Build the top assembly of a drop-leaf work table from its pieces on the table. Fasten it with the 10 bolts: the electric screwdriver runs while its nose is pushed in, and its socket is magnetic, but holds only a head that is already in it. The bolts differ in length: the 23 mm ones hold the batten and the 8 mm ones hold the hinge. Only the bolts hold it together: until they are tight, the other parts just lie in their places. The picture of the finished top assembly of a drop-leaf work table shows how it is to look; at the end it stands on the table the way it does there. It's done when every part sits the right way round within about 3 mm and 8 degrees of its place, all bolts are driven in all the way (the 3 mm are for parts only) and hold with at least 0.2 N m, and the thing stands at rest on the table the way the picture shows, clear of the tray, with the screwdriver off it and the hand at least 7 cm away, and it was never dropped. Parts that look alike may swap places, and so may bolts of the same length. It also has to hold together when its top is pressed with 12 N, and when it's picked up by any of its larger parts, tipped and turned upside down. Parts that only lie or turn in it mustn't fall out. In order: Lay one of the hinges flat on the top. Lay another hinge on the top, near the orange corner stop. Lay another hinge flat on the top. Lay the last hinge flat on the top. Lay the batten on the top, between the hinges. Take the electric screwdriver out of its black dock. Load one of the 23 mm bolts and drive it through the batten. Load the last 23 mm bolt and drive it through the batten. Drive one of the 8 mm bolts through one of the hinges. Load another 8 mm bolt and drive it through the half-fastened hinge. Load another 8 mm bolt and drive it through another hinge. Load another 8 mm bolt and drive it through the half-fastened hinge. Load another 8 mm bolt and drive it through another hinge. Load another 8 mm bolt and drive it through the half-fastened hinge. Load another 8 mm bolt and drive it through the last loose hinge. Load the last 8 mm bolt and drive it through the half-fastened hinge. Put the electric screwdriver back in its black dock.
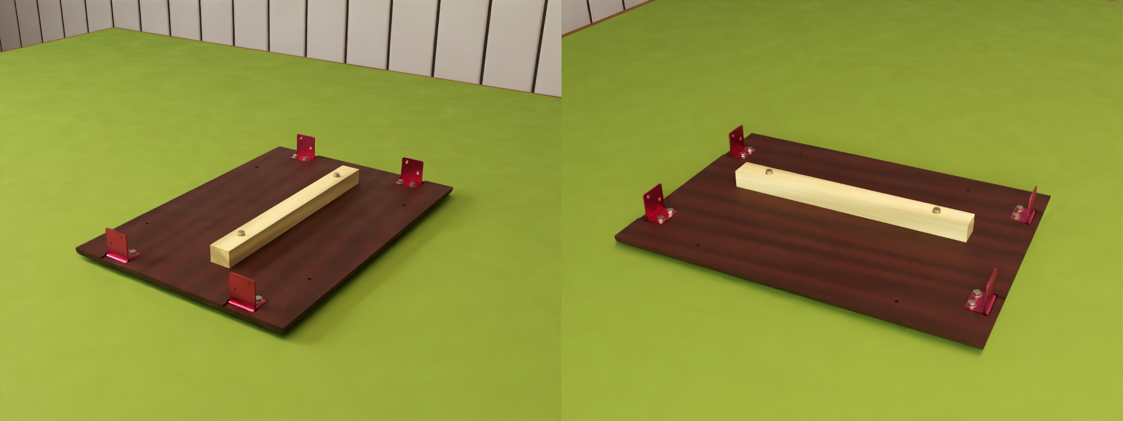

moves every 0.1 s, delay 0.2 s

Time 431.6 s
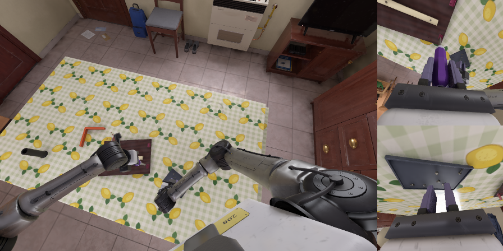C569 R476706246511593535405500530021e538647274 L435662267502600498598498522029e378594212

hold
hold
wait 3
R500500500500500500503
hold
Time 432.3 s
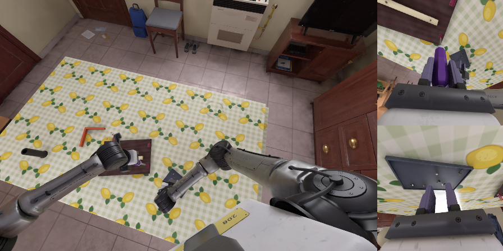C569 R476706246511593534405500530025e538647274 L435662267502600498598498522029e378594212

hold
R500500500500500500494
hold
hold
R500500500500500500504
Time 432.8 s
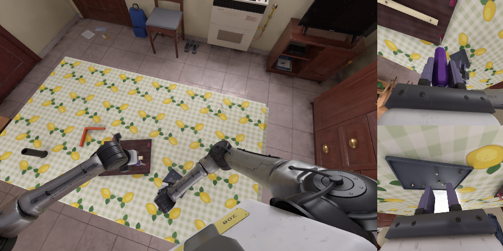C569 R476706246511593534405500530028e538647274 L435662267502600498598498522029e378594212

hold
hold
hold
hold
hold
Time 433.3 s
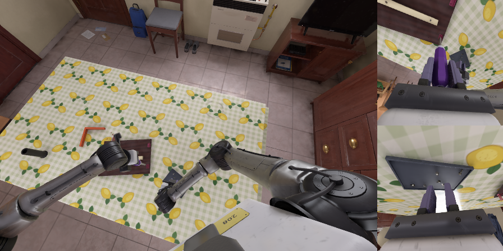C569 R476706246511593534405500530022e538647274 L435662267502600498598498522029e378594212

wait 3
L500500500
L500503500
L500506500
L500510500
L500513501e502504502
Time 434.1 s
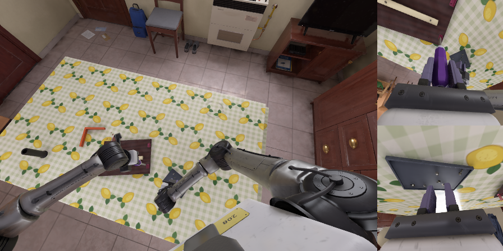C569 R476706246511593534405500530022e538647274 L435663267502600498598498522029e378594212

L500512501
L500509501
L500505500
L500502500
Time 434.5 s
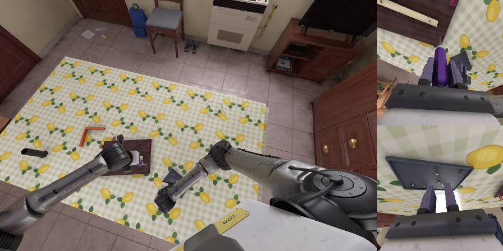C569 R476706246511593534405500530022e538647274 L435668267502600498598498522029e379596212

hold
L500500500
L500501500
hold
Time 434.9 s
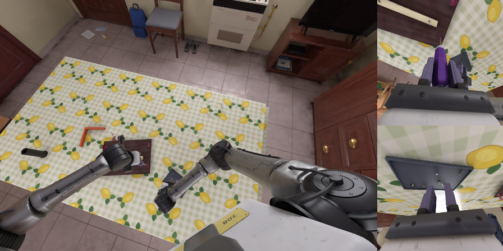C569 R476706246511593534405500530022e538647274 L435670267502600498598498522029e380597212

L499500500
L499501501
L500502500
L501501500
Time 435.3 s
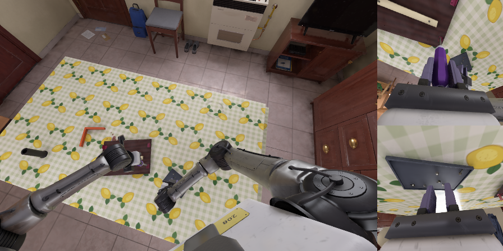C569 R476706246511593534405500530022e538647274 L435670267502600498598498522029e380597212

hold
R500500500 L500502500
hold
hold
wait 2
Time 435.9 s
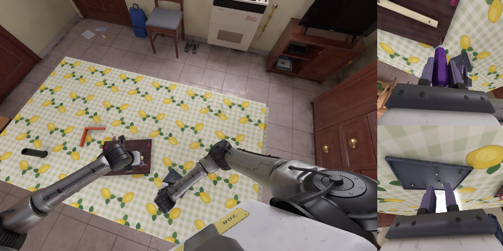C569 R476706246511593534405500530022e538647274 L435671267502600498598499522029e380598212

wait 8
L501500500
L501498500
L501497500
L500496500
hold
hold
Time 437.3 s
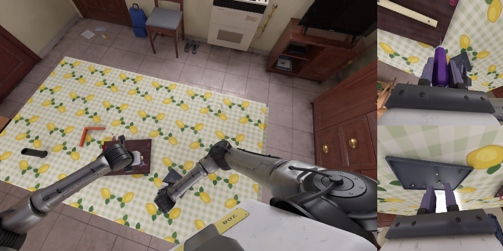C569 R476706246511593534405500530022e538647274 L435670267502600498598498522029e380597212

L500500500
L500501500
L500502500
hold
L499501500
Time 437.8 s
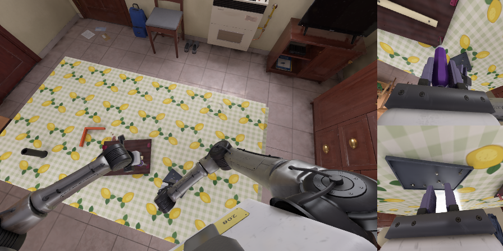C569 R476706246511593534405500530022e538647274 L435670267502600498598498522029e380597212

L499501500
hold
hold
L500502500
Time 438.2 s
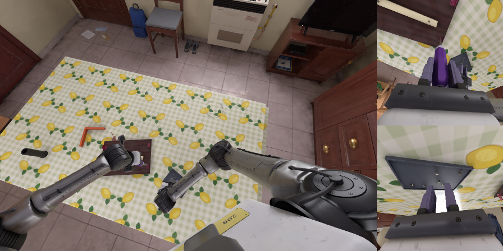C569 R476706246511593534405500530022e538647274 L435671267503600498598498522029e380598212

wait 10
L500500500
L499499500
L499498500
L500496500
L500496500
hold
